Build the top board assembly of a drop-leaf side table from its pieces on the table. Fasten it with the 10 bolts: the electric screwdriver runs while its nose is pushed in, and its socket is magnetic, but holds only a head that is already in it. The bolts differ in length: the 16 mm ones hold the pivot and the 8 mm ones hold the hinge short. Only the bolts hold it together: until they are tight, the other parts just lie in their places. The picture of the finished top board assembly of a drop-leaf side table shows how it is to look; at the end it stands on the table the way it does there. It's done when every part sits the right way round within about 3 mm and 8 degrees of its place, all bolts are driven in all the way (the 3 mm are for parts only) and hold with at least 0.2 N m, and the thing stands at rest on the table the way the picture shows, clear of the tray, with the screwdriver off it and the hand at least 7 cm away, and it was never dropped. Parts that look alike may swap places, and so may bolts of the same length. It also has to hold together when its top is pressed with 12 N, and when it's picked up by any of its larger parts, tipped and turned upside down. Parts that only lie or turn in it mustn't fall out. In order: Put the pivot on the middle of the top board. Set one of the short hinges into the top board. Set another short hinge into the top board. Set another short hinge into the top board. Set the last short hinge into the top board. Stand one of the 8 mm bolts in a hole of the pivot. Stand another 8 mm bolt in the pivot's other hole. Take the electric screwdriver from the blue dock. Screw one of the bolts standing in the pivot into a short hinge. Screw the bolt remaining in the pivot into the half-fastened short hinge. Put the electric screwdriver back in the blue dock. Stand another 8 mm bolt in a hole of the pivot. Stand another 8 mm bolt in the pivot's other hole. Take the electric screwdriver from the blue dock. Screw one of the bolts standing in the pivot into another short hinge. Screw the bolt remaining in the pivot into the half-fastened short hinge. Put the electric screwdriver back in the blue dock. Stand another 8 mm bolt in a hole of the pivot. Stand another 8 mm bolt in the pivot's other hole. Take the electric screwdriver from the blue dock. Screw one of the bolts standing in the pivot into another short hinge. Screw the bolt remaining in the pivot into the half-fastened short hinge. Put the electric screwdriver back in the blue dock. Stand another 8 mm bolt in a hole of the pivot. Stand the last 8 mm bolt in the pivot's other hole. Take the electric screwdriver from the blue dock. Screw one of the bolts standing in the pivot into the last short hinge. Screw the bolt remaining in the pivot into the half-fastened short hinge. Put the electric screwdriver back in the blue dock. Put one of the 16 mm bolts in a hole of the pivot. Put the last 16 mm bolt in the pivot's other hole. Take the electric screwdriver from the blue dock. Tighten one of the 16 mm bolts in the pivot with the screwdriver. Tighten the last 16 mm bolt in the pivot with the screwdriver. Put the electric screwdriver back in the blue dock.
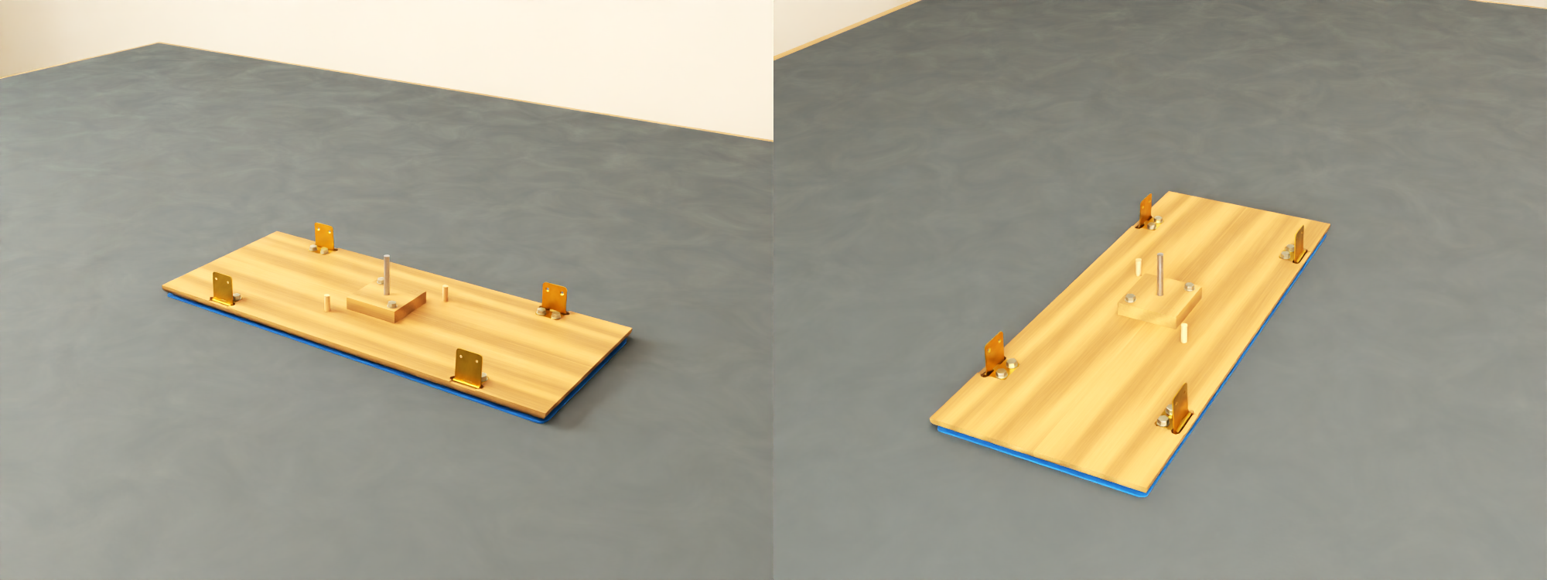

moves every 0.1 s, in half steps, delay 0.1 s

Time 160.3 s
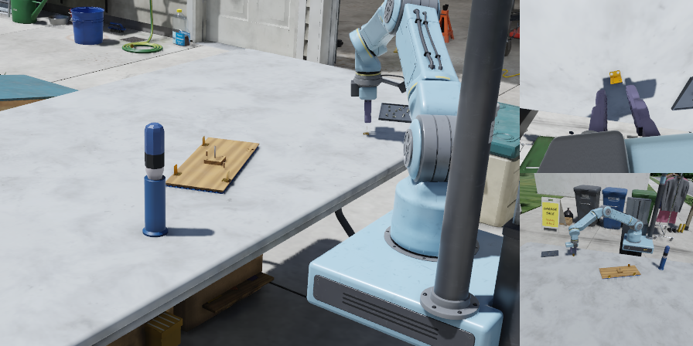C522 R574661745513599499511500599026e577578672

R500510500
hold
hold
hold
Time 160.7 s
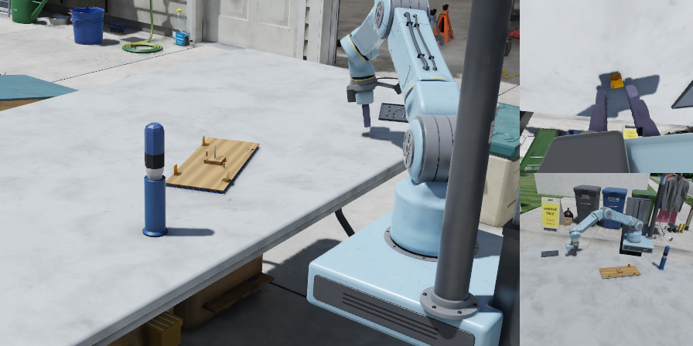C522 R574663745517598499512499599026e576579672

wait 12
R498510504500498500500
R498520507500496500500
R500522506
R501518501
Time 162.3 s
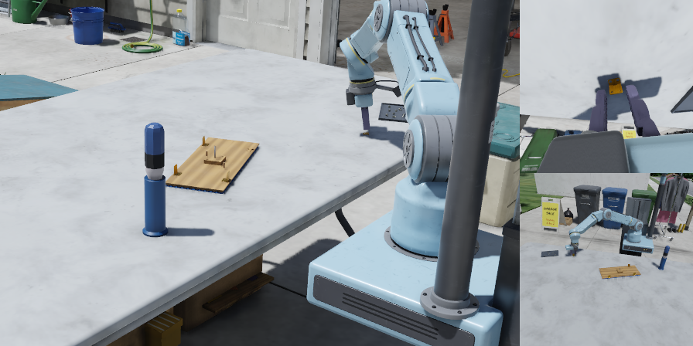C522 R574666746517598499510500600026e576582673

R500510500
hold
hold
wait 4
R501500501500500500486
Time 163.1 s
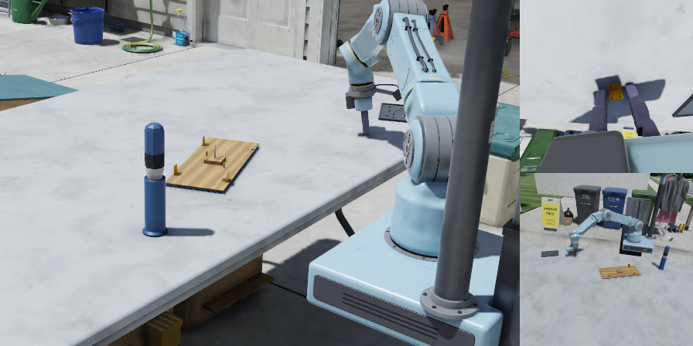C522 R574668746517598499510499600026e576583674

R503500506
R503500506
hold
hold
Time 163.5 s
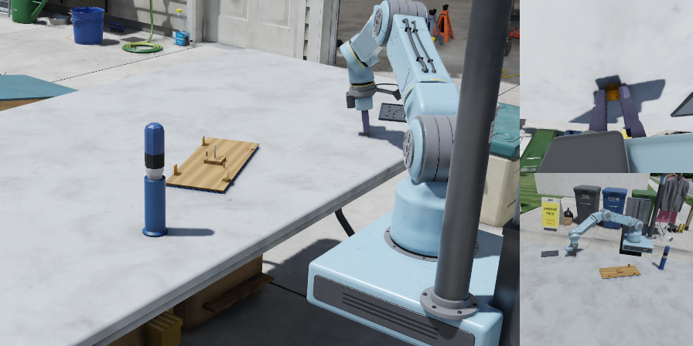C522 R574667747517598499510499600017e576584674

R500500500500500500493
R500500500500500500504
hold
hold
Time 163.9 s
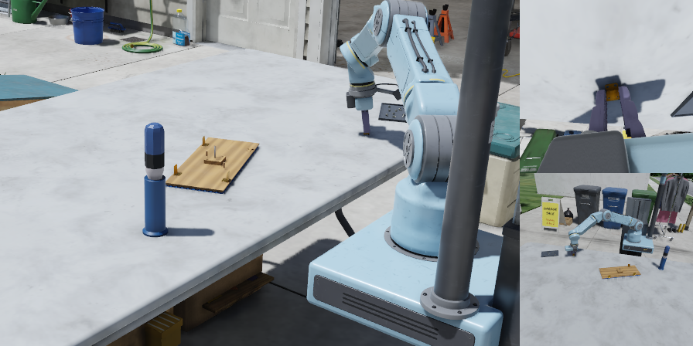C522 R574667747517598499510499600017e576584674

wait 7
R500490500
R500466500
R493442496
R476432484500502503500
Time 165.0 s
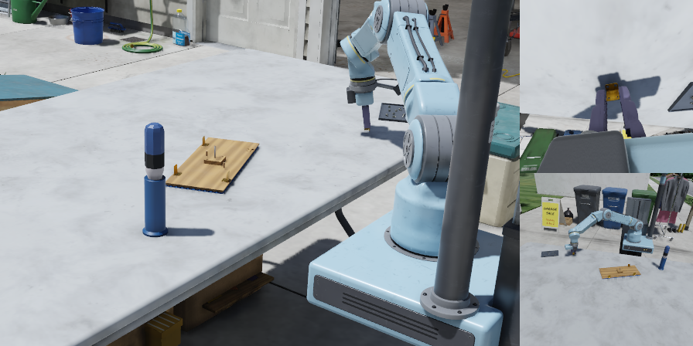C522 R574661747517598499510499600017e576580672

R451442472500504506500
R427466464501504507500
R412486456501504507500
R411498452500504508500
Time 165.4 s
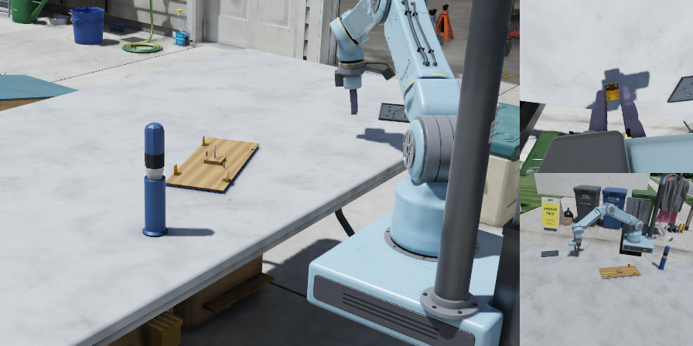C522 R562653740513599499512499599017e572571668

R415498451500506508500
R412498448500506508500
R411498447501506510500
R415500448501506510500
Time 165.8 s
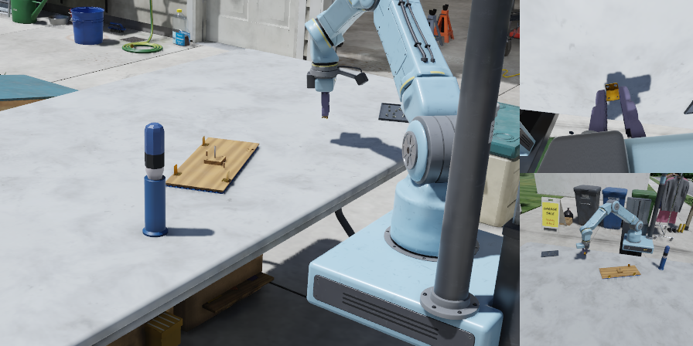C522 R541652727506600499517500599017e564562661

R417500450503506509500
R414500452503506509500
R412498454503506509500
R415498454501504507500
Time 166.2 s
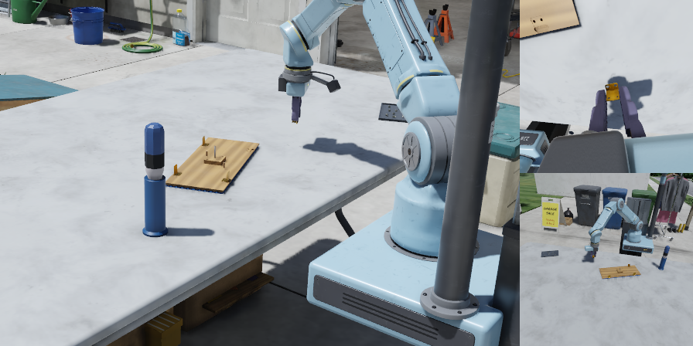C522 R522652717499600501522499598017e556557656

R421498457501504507500
R428502461500504506500
R436504464500502506500
R444502467501502504500
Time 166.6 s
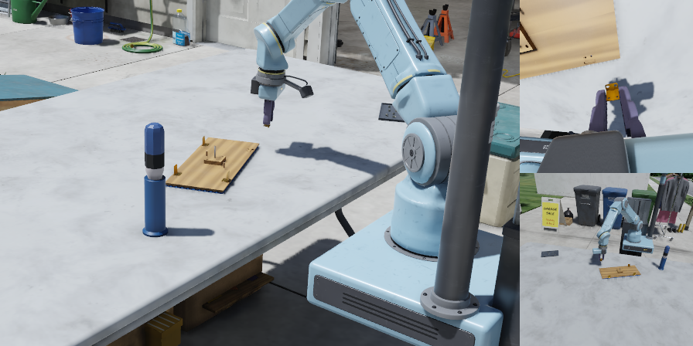C522 R507652708495600502524500597017e550556653

R461502476
R478512485
R490516493
hold
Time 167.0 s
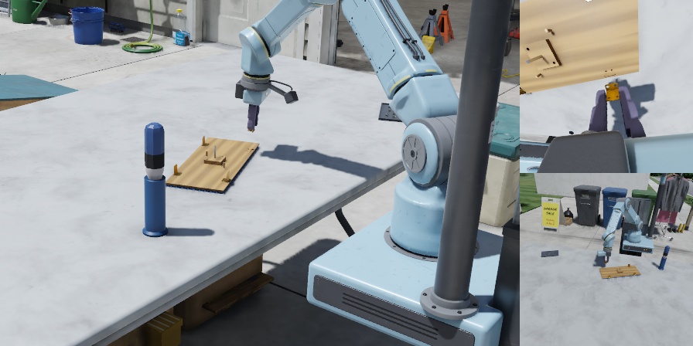C522 R500654704494600502525499597017e545556651

hold
hold
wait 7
R497504500e505504506
R497516500
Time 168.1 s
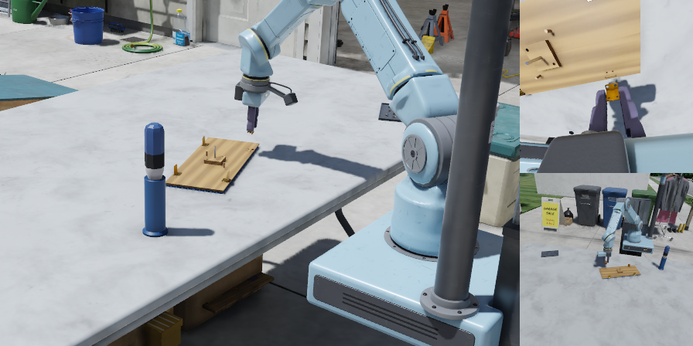C522 R500654704494600502525499597017e545556651

R500526500
R500530500500500503500
R499528501
R499524501
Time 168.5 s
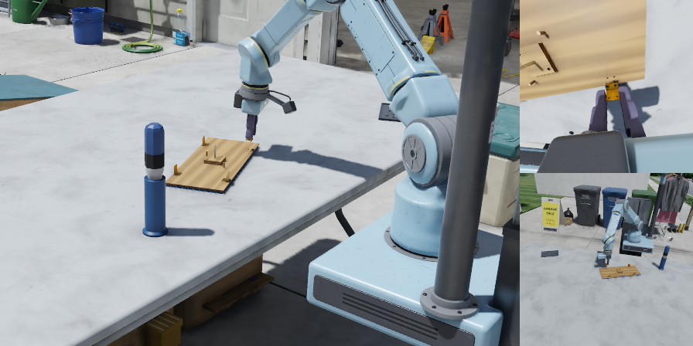C522 R500661704493600502525500597017e545560654

R499518501
R500508500
hold
hold
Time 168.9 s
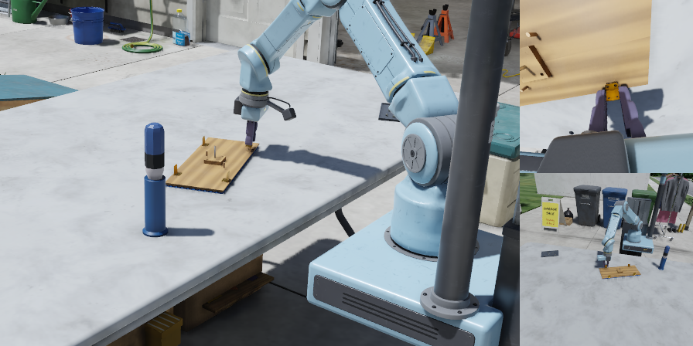C522 R499663704493600502525500597017e545561654

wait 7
R501504499
R501506499
R501508499
R500508500
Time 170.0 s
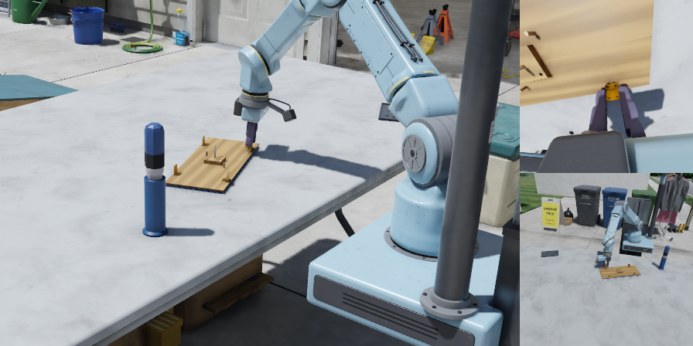C522 R499664703493600502524500597017e545561655

R500508500
R500506500
R500506497
R500508497
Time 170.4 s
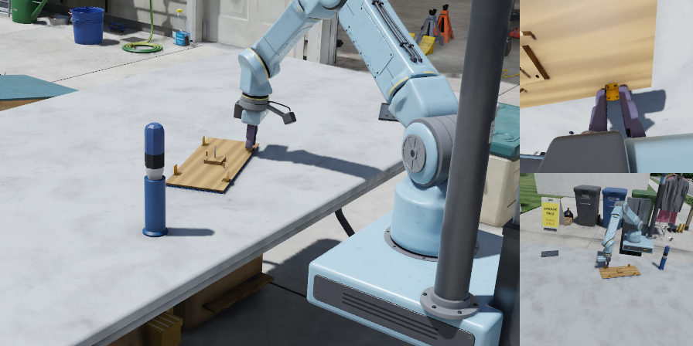C522 R499666703493600502524500597017e544562655

R501508499
R500500500
hold
hold
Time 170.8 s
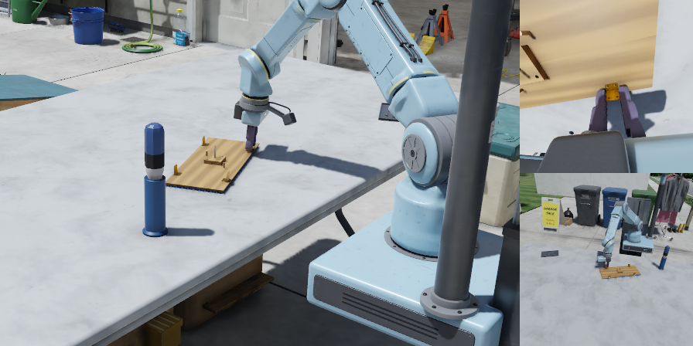C522 R499666703493600502525500597017e544562655

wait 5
R500502503
R503504506
hold
R501504504
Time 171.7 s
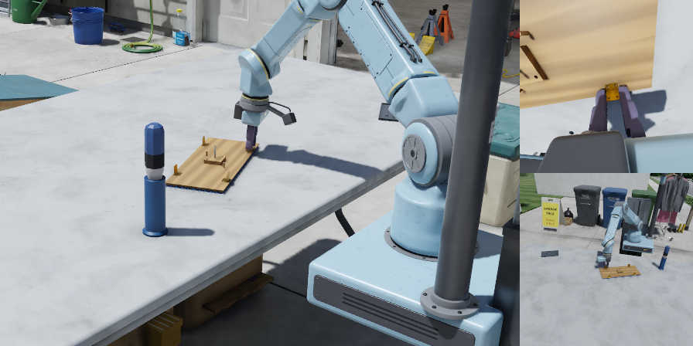C522 R500666704493600502524500597017e544563655

R498504504
hold
R499504499
R496504493
hold
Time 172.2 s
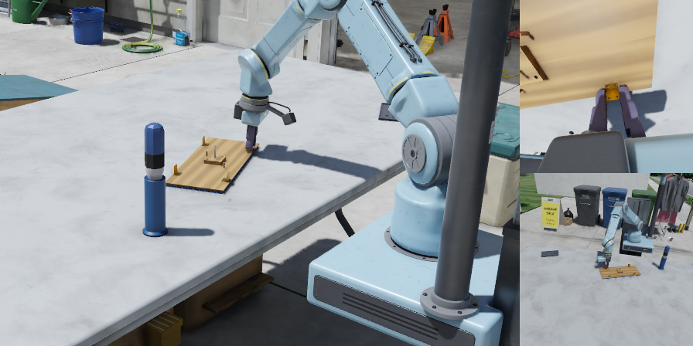C522 R500666703493600502525500597017e544563655

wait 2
R496504496
R497506497
R497506500
R497504500
hold
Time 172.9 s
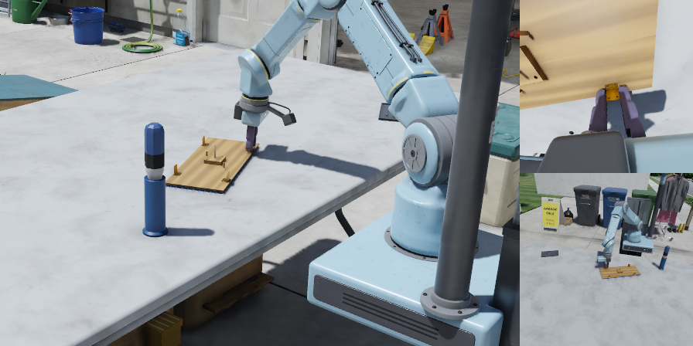C522 R500666703493600503525499597017e544562655

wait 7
R497504500500500500515
R497504500500500500507
hold
hold
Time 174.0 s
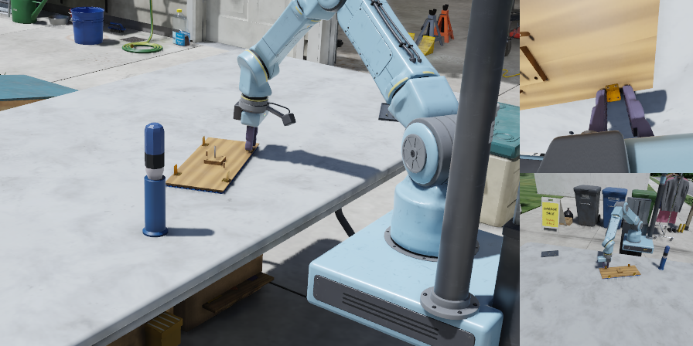C522 R499666703493600502525500597024e544563655

R500500500
R499500499
R499498496
R500492497
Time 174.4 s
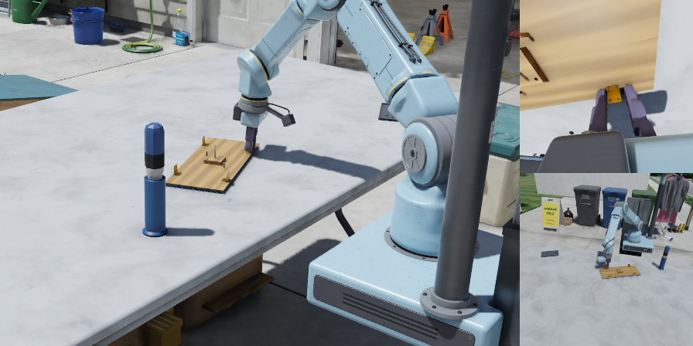C522 R499666703493600502525500597024e544563655

R500484500
R500476500
R500472500
R500472500
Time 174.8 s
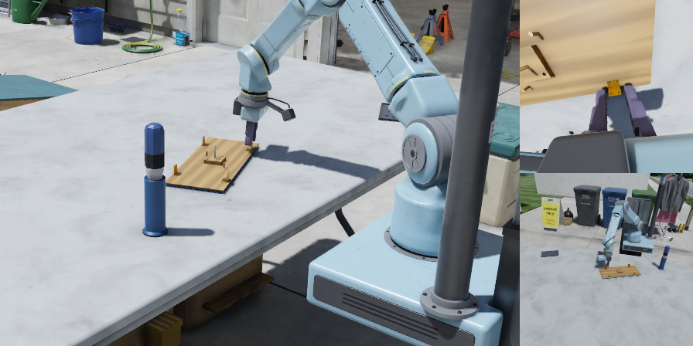C522 R499662703493600502525499597024e545560653

R500478500
R500488500
hold
hold
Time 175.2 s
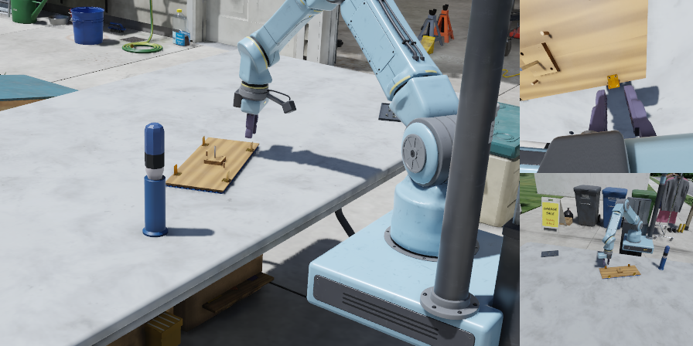C522 R499658703493600502525500597024e545558652

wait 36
R500492500
R500476500
R500468500
R501472501
R501484501
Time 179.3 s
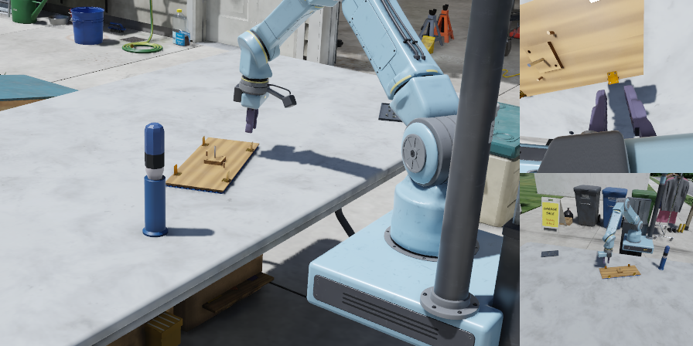C522 R499654703493600502525499597024e546556651

hold
hold
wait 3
B500498500
B500493500
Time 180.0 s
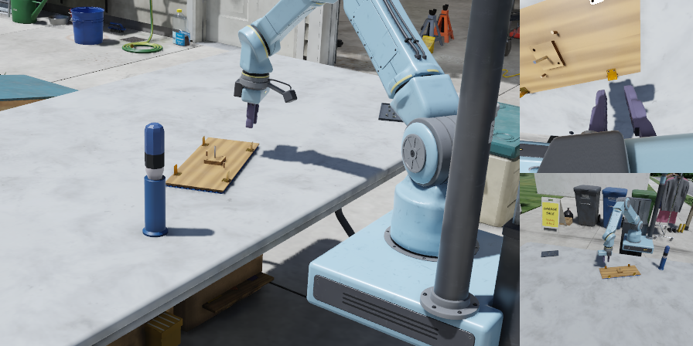C522 R499652703493600502525500597024e546555651

B500486500
B500478500
B500471500
B500463500
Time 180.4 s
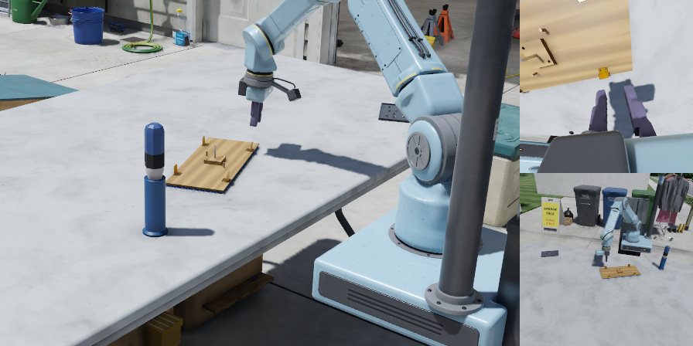C522 R503652709493600502525499597024e552555658

B500457499
B500451499
B500447500
B500442500
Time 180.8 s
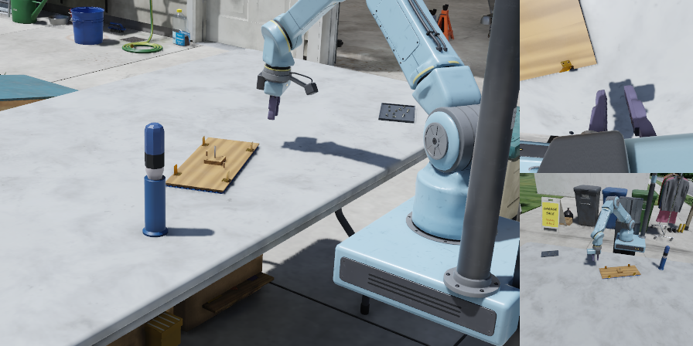C522 R514652722493600502525499597024e561555670

B500439500
B501437500
B501433499
B500431499
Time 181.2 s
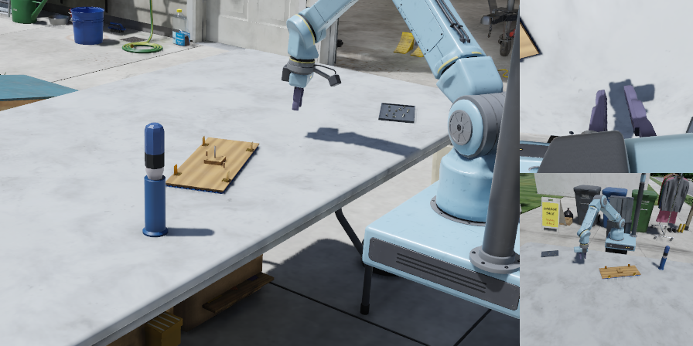C522 R532652746493600502525499597024e581555697

B500431500
B500431500
B500432499
B501434499
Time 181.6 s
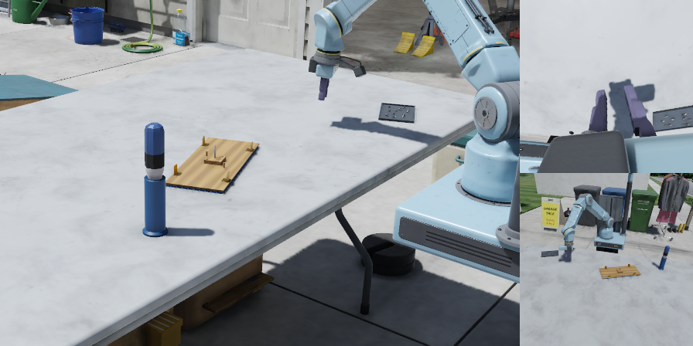C522 R551652771493600502525500597024e600555721

B501437500
B500441500
B500445500
B501449500
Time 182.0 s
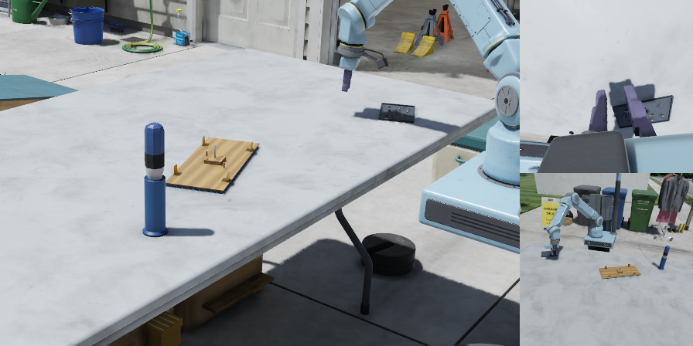C522 R565652790493600502525500597024e612555737

B501455499
B500462499
B500469500
B500475500
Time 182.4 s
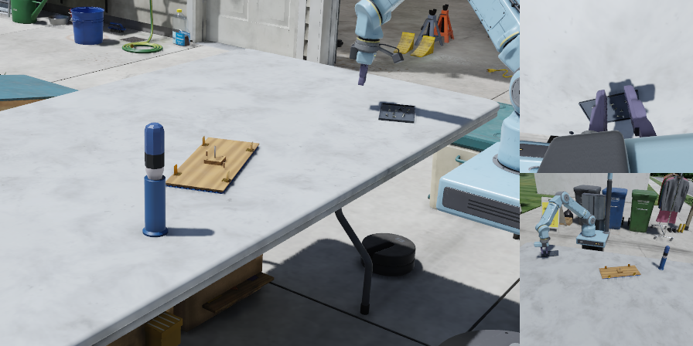C522 R578652808493600502525500597024e626555756

B500483500
B500490500
hold
hold
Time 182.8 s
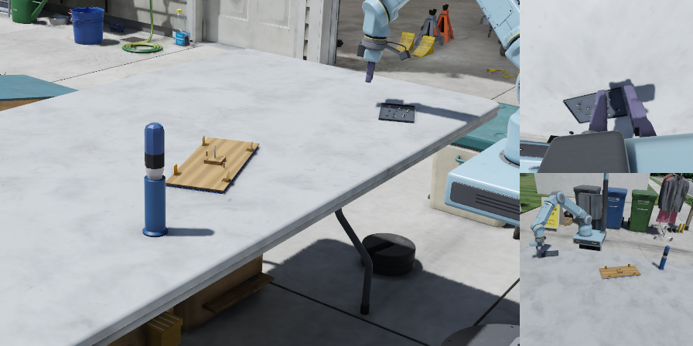C522 R582652813493600502525500597024e629555760

hold
hold
hold
hold
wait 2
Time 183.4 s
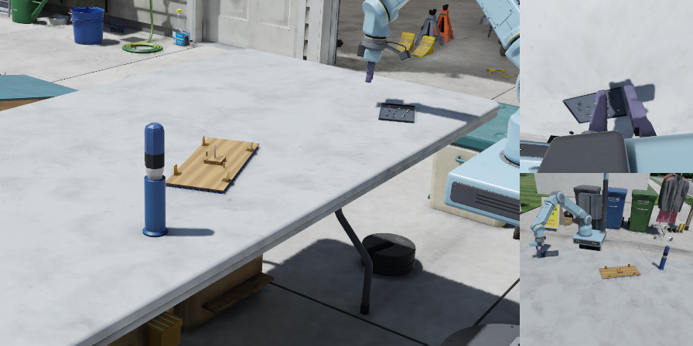C522 R582652813493600502525500597024e629555760

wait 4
R500498497499488496500
R499496493497470489500
R497496491498456483500
R499496493499450482500
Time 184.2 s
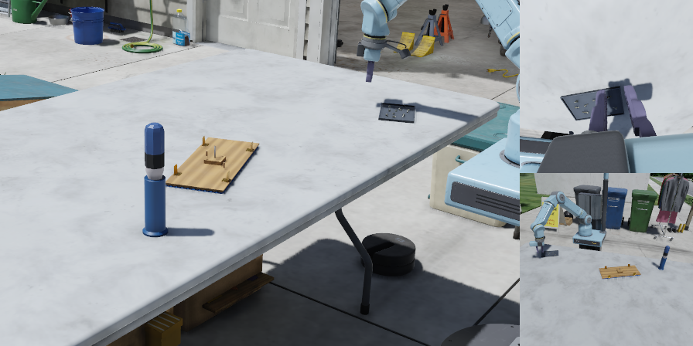C522 R582652812497600501515500599024e628556760

R500494494502450482500
R500494494502450482500
R499496496505450482500
R499498496505448482500
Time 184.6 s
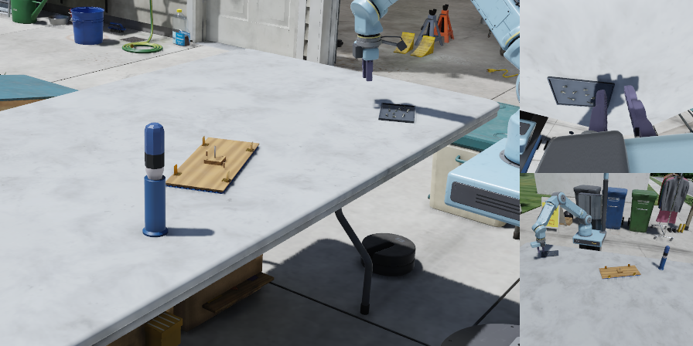C522 R582651811512599504473499596024e623557758

R500496494508450482488
R499496496509450483500
R497498494510450485500
R497498497512450486500
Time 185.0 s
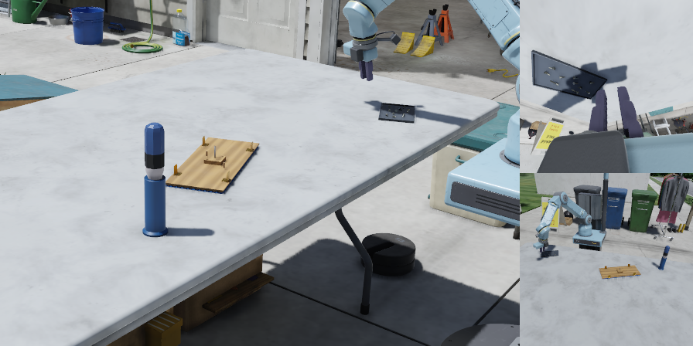C522 R582650810520597514442500582010e621555755

R499496496515450486500
R497494494514450489500
R497496494516450491500
R499496496517452492500
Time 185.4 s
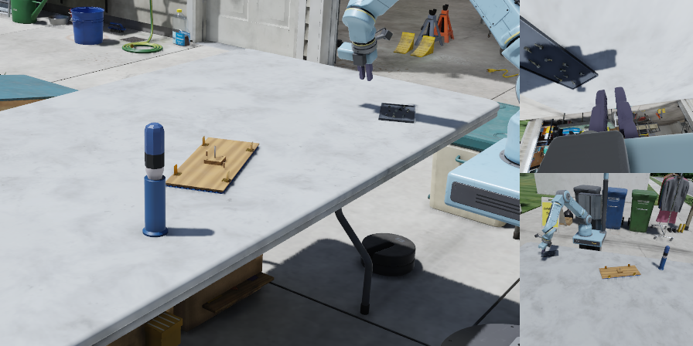C522 R581649809520592534413500550012e619550749

R499502496514458495500
R500510497513466496500
R501514499509478497500
R501506499504490499500
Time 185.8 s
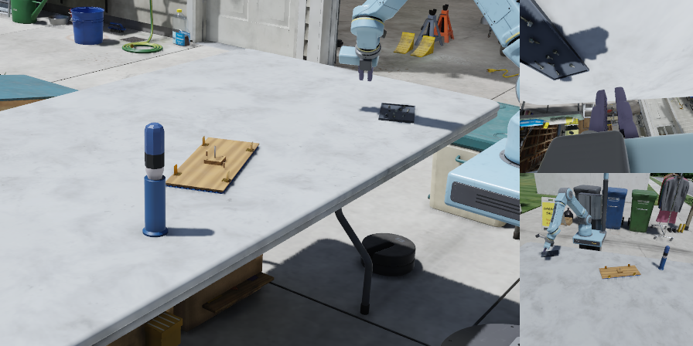C522 R581650808511587548403500523012e617547745

hold
R500500500
hold
hold
hold
